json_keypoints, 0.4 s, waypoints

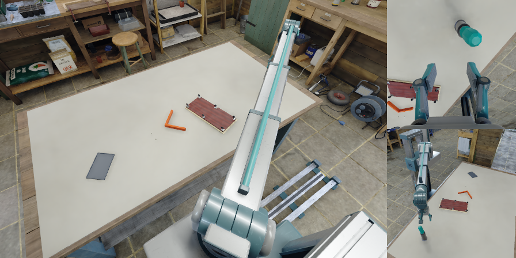R 576 -797 238, 0 1 -100, -88 -47 0, 56. Base. Camera 18 130 902, 51 -33 -79, -54 -84 0
{"arm": {"points": [576.2, -798.8, 357.7, 609.3, -779.5, 237.8, 542.2, -815.4, 237.6]}, "base": [0.0, 0.0, 0.000]}

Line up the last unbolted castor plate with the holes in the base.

{"arm": {"points": [595.1, -668.0, 313.3, 617.6, -666.5, 193.2, 571.5, -666.8, 193.4]}}
